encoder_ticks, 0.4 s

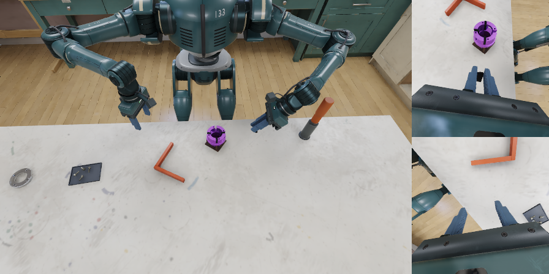R joints 95 59 -93 117 -87 90 -12, 401 -238 142, 0 0 -100, 94 -33 0, 64. L joints 73 66 -80 108 -67 61 -66, 432 186 119, 2 -64 -77, -99 12 -12, 15. Torso joints 321. Base. Camera 881 -4 724, -56 0 -83, 3 100 -1
3127,2716,990,3382,1057,3071,1912,64,2881,2794,1139,3276,1287,2747,1293,15,321,0,0,2048

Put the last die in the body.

3128,2716,989,3383,1055,3072,1914,60,2773,2790,1159,3362,1388,2573,1320,0,321,0,0,2048
